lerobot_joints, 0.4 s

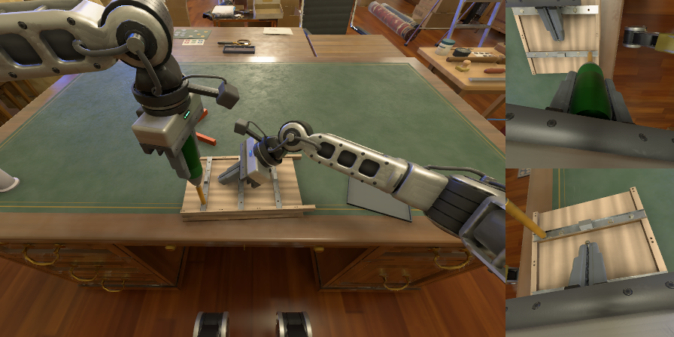R joints 52 24 -70 88 -91 52 -46, 437 70 44, -3 76 -65, 100 4 0, 2. L joints 97 39 -90 117 -83 91 -24, 370 116 180, 0 -1 -100, -98 21 0, 37. Torso joints 356. Base. Head 0 50. Camera 117 0 464, 64 0 -77, 0 -100 0
{"right_j1.pos": 52.3, "right_j2.pos": 23.6, "right_j3.pos": -69.8, "right_j4.pos": 88.1, "right_j5.pos": -90.9, "right_j6.pos": 52.2, "right_j7.pos": -45.9, "right_grip.pos": 1, "left_j1.pos": 97.3, "left_j2.pos": 39.0, "left_j3.pos": -90.3, "left_j4.pos": 117.0, "left_j5.pos": -82.9, "left_j6.pos": 91.1, "left_j7.pos": -24.1, "left_grip.pos": 34, "t1.pos": 355.6, "forward.pos": 0.0, "left.pos": 0.0, "turn_left.pos": 0.0, "pan.pos": -0.1, "tilt.pos": 50.0}

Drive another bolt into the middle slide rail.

{"right_j1.pos": 52.7, "right_j2.pos": 24.1, "right_j3.pos": -69.7, "right_j4.pos": 89.0, "right_j5.pos": -91.1, "right_j6.pos": 52.6, "right_j7.pos": -45.0, "right_grip.pos": 0, "left_j1.pos": 101.1, "left_j2.pos": 36.3, "left_j3.pos": -88.9, "left_j4.pos": 113.0, "left_j5.pos": -78.5, "left_j6.pos": 93.3, "left_j7.pos": -24.9, "left_grip.pos": 0, "t1.pos": 355.7, "forward.pos": 0.0, "left.pos": 0.0, "turn_left.pos": 0.0, "pan.pos": 0.0, "tilt.pos": 50.0}
